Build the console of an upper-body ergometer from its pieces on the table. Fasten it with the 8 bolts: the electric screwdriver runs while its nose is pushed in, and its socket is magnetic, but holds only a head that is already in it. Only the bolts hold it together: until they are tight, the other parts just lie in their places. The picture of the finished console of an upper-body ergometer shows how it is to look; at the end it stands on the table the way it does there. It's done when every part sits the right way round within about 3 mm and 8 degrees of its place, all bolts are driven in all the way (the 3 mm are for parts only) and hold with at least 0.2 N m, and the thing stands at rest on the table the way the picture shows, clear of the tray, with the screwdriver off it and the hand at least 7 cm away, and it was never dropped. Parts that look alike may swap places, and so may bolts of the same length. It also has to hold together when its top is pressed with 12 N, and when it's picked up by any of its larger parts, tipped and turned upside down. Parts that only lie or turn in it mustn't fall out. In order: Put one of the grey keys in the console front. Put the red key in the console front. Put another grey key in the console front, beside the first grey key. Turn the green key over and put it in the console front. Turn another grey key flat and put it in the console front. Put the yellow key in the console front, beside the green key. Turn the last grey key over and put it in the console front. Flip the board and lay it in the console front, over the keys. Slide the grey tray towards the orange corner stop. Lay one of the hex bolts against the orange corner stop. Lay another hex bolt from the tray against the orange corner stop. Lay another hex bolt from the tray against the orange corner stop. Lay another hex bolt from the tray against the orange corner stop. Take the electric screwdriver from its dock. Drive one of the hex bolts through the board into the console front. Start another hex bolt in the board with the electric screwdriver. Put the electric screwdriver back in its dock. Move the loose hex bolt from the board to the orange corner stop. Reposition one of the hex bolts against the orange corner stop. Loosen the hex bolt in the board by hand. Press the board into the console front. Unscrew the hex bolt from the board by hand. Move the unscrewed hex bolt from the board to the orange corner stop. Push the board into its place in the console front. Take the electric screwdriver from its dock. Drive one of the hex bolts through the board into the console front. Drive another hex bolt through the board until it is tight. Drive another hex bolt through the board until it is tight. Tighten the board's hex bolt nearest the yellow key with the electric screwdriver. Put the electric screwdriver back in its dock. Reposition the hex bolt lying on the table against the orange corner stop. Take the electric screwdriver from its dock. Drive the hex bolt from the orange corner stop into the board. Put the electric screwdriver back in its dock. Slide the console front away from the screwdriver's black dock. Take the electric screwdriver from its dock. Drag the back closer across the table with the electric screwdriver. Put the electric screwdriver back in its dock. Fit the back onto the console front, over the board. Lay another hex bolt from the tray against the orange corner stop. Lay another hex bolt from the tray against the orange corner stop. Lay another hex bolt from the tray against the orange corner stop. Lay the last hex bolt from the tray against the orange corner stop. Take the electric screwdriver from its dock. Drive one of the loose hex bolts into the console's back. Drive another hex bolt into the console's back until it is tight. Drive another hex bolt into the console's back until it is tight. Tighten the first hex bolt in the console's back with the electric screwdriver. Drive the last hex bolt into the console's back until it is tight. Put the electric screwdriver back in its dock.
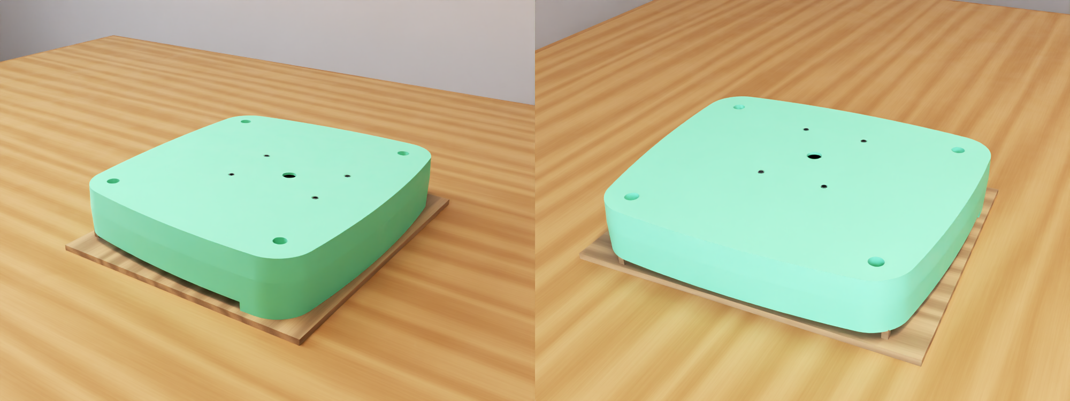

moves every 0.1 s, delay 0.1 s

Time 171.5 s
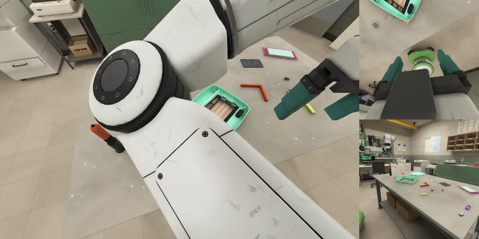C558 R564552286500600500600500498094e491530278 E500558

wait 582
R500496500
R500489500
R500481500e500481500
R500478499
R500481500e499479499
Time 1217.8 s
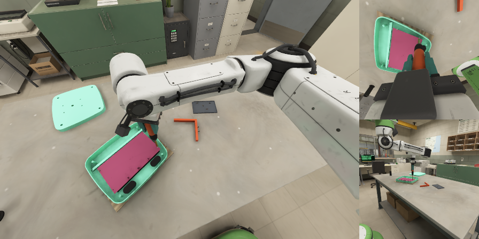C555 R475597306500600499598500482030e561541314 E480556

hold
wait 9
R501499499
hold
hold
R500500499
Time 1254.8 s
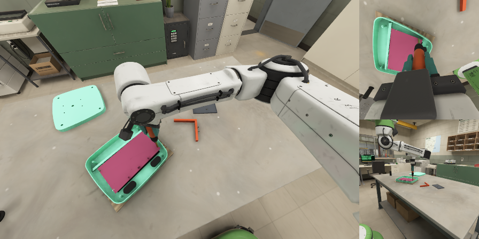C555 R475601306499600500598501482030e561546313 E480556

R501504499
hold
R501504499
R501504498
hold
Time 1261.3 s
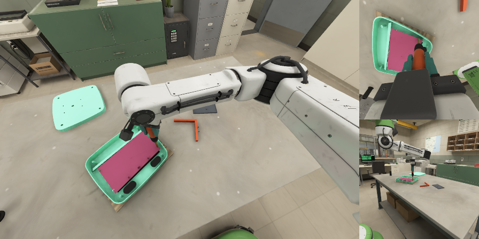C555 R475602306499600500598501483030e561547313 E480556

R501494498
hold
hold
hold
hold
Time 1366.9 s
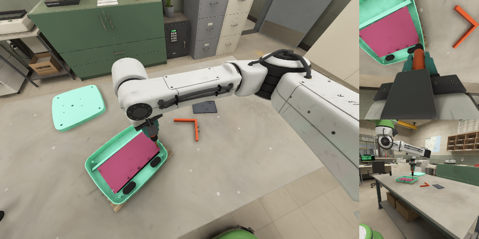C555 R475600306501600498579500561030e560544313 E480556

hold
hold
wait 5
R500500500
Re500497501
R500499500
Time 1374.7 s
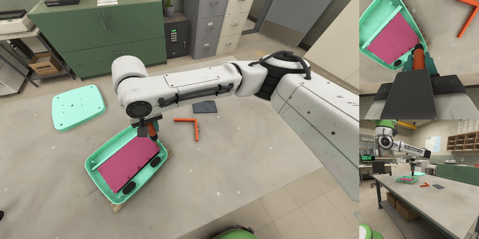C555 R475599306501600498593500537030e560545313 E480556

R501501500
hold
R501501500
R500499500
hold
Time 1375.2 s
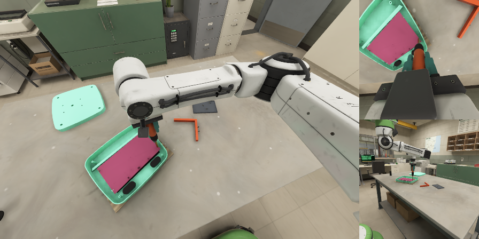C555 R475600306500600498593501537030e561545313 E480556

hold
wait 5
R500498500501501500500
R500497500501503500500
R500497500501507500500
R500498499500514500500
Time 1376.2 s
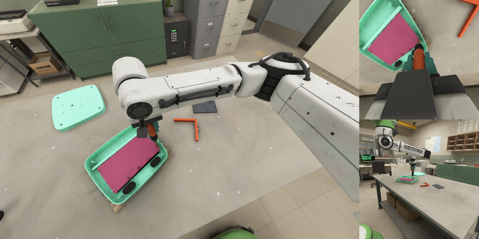C555 R475599306500600499594500533030e560545313 E480556

R500498499500517500500
R500499500500516500500
R500499500500512501500
hold
R500499500500502500500
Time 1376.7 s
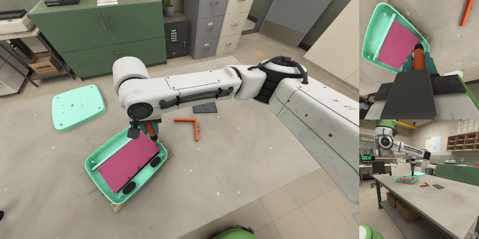C555 R475599306499600498599501510030e561547312 E480556

R500499500
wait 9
R500498499
R501499499
R501500499
R500501499
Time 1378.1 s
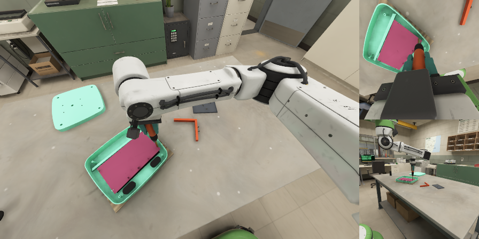C555 R475599306500600498600500510030e561547312 E480556

R500501499
R500499500
hold
hold
hold
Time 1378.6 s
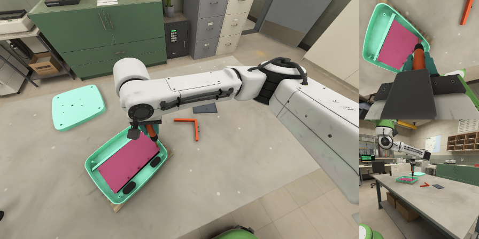C555 R475600306500600498600501510030e561548312 E480556

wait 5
R500497500500501500500
R500496500500504500500
R500496500500510500500
R500498499500516500500
R501498499500517500500
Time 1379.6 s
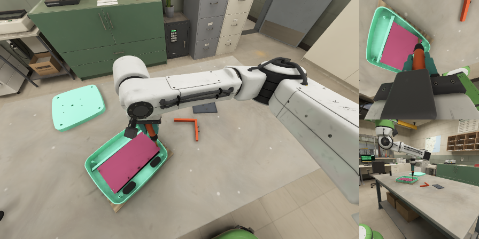C555 R475599306499600498600500497030e561548312 E480556

R501499500500514500500
R500499500500509500500
hold
hold
hold
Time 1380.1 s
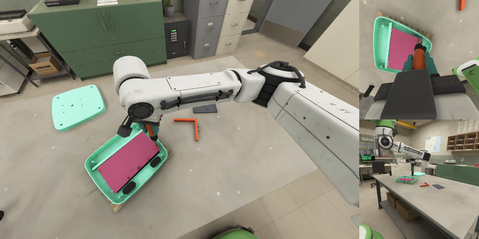C555 R475599306499600498598500482030e561550312 E480556

hold
hold
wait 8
R500499501
R500500501
R500501501
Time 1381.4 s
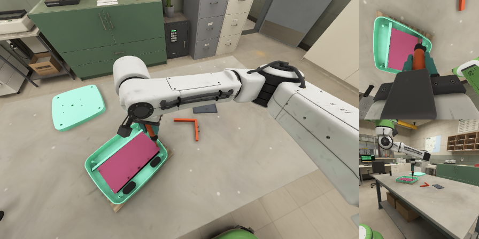C555 R475599306499600498598500483030e561550312 E480556

R500501500
R500501500
R500502500
R499502500
R500501500
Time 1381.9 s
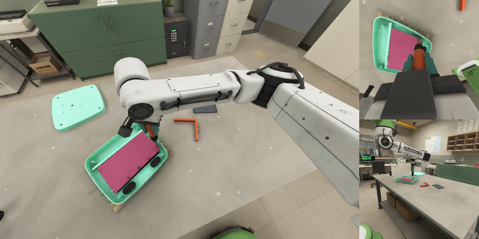C555 R475600306499600498598500483030e561550312 E480556

R500499500
hold
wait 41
R500498500
R500497500
R500496500
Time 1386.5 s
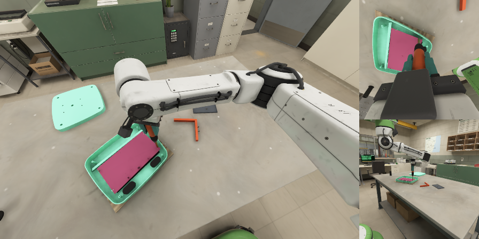C555 R475600306499600498598500483030e561550312 E480556

R500495500
R500495500
R500495500
R500496500
hold
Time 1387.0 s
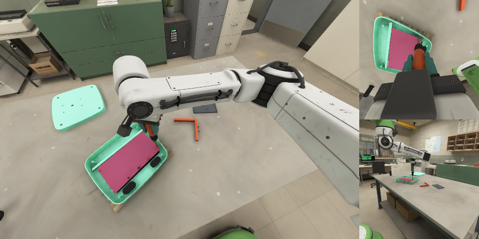C555 R475598306499600498598500483030e561550312 E480556

hold
hold
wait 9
R500498499
hold
R501498499
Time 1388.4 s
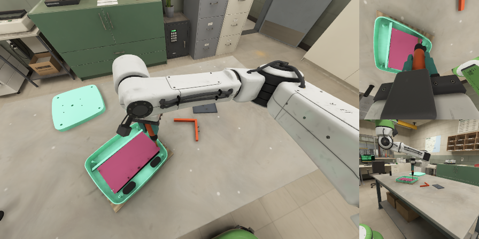C555 R475598306499600498598500483030e561549312 E480556

hold
hold
hold
hold
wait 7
R500499499
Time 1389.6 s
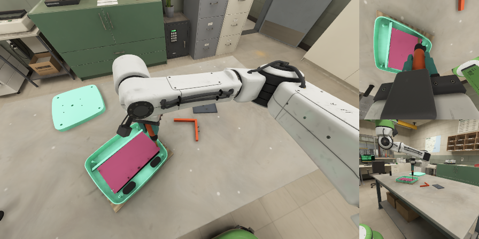C555 R475598306499600498598501483030e561549312 E480556

R500499498
hold
hold
hold
hold
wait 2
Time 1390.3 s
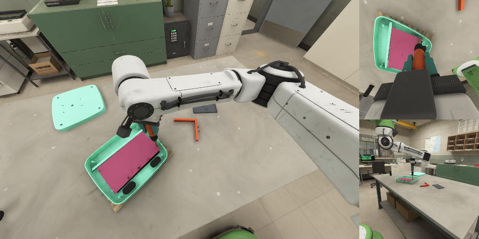C555 R475598306499600499598501483030e561550312 E480556

hold
hold
hold
hold
hold
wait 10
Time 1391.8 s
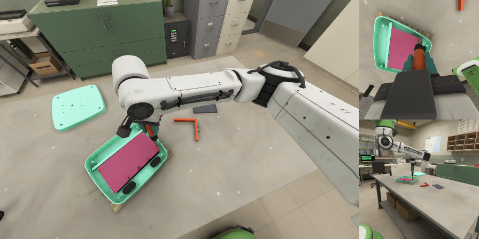C555 R475598306499600499598501483030e561550312 E480556

hold
hold
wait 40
R501499499
R501499498
hold
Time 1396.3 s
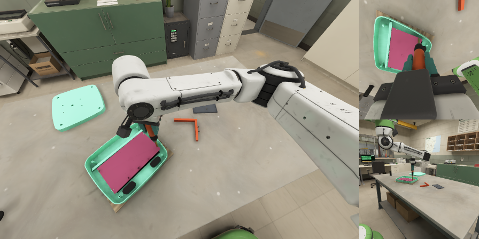C555 R475598305499600499598501483030e561550312 E480556

R500499497
hold
hold
hold
hold
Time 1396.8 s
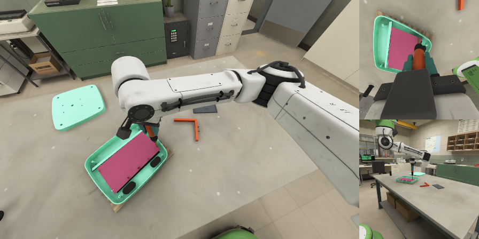C555 R475598305499600499598501483030e561550312 E480556

hold
hold
hold
hold
hold
hold
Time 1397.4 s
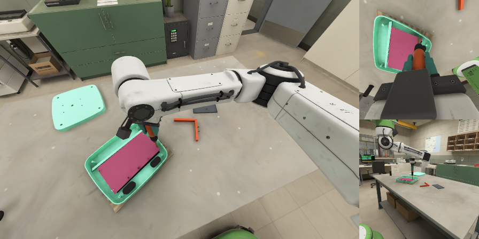C555 R475598305499600499598501483030e561550312 E480556

hold
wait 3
R501499498
hold
hold
hold
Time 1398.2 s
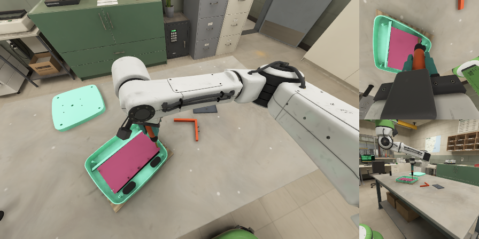C555 R475598304499600498598501483030e561550312 E480556

hold
hold
hold
hold
hold
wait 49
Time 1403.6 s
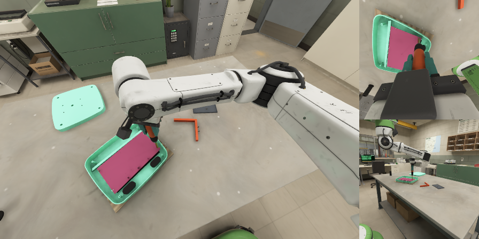C555 R475598304499600498598500483030e561550312 E480556

hold
hold
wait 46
R500499501
R500498501
R500498501
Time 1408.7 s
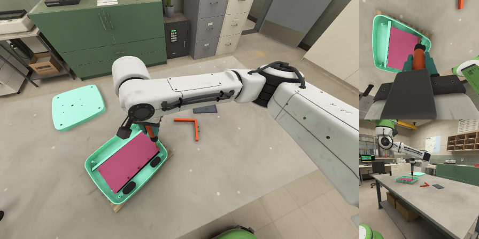C555 R475598305499600498598500483030e561550312 E480556

R500498501
hold
R500498502
hold
hold
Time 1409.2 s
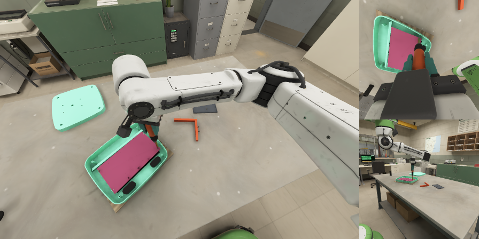C555 R475598306499600498598500483030e561550312 E480556

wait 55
R500495500
R500489501
R500484503e499488503
R500484504e500483504
R500488504
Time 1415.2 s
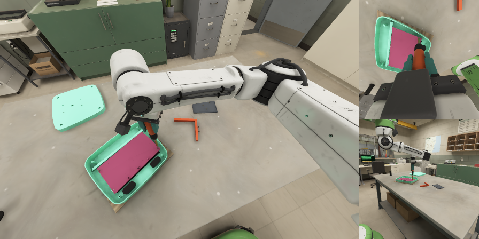C555 R475594306499600498598500483030e561547312 E480556

R501494501
hold
R500498500
hold
hold
hold
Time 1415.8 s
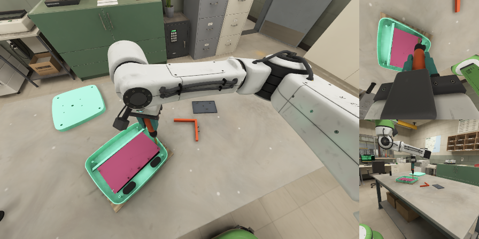C555 R475592307499600498598500483030e561544313 E480556

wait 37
R499493499500499500500e499493502
R497483498500496500500e496481504
R491477495500488500500e491468506
R484478492501476500500e484469505
R479482489501468500500
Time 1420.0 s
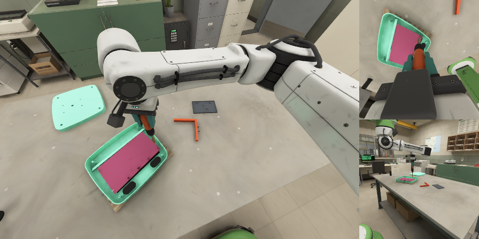C555 R473585306499600498600500495030e559537315 E480556

R477483488500465500500
R476485488500465500500e474488499
R476488488500465500500
R476492488501465501500
R476495488501465501500
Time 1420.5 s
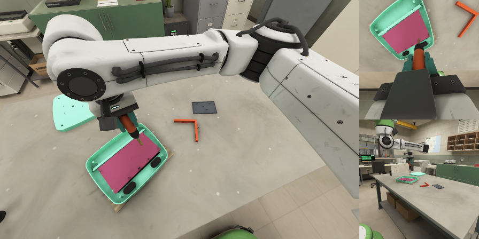C556 R456583299500600499579500561030e540534316 E480556

R476495488500464500500
R477497488500464500500e474494495
R477499488500465500500
R476499488501465500500
R475499487501465500500
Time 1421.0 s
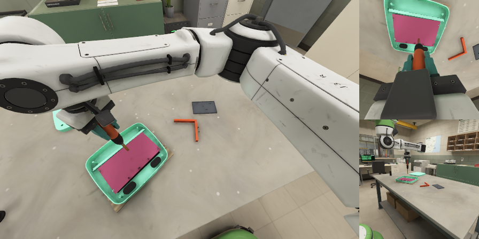C555 R448578293500600500534500594030e533529312 E480556

R476498487500465500500
R476498488500465500500e476496491
R476498488500464500500
R475498488501464500500
R476499488501465500500
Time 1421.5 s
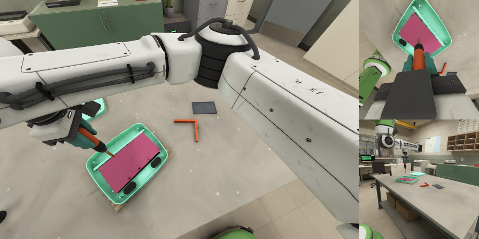C556 R432583287501600500470500595030e516532309 E480556

R476499488500465500500
R477499488500465500500e478496488
R477499488500465500500
R477498489500466500500
R480498490500470500500
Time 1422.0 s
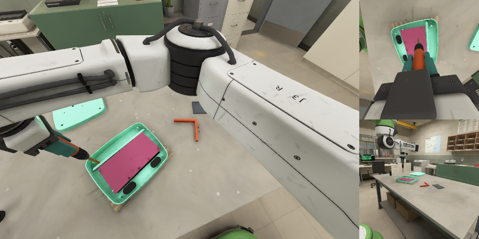C555 R422578280501600501417500555030e505526300 E480556

R486499493501478500500
R492499496501487501500
R497498498500494501500
hold
hold
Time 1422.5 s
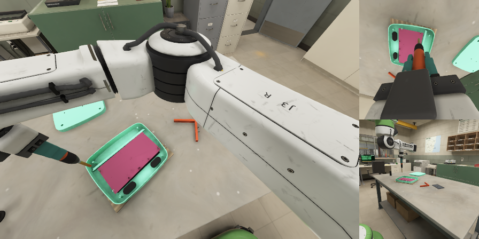C555 R417578278500600501406499535030e501527297 E480556

R500499500
hold
B500502500
B499507500
B499514500
B499520500
B498526500
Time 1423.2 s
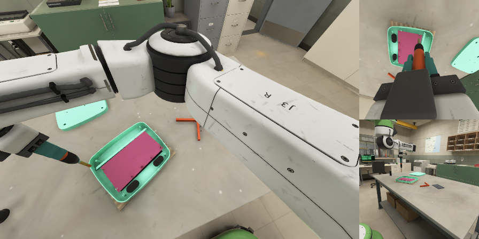C556 R415580276500600501406499534030e499529297 E480556

B497532500
B497537500
B497542500
B497546500
B496549500
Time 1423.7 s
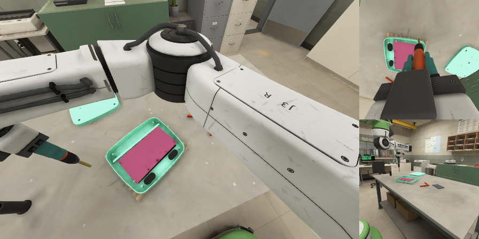C556 R409584270500600501406499534030e493532290 E480556

B496552501
B496554501
B496555500
B496555500
B496555500
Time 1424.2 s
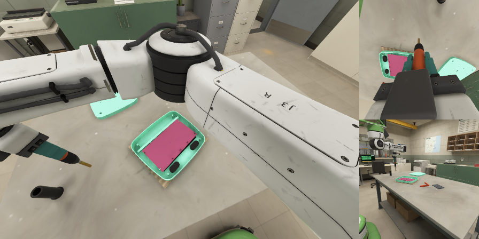C556 R410580277500600501406499535030e494528296 E480556

B496554500
B496551500
B496548501
B497545501
B497540500
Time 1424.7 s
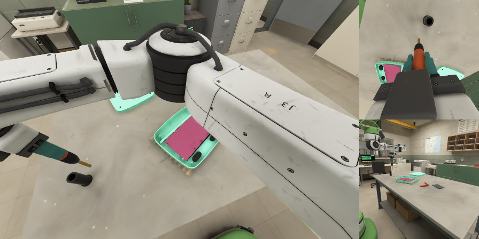C556 R412582276500600501406499535030e496531294 E480556

B497535500
B498530500
B499524500
B499517500
B499511500
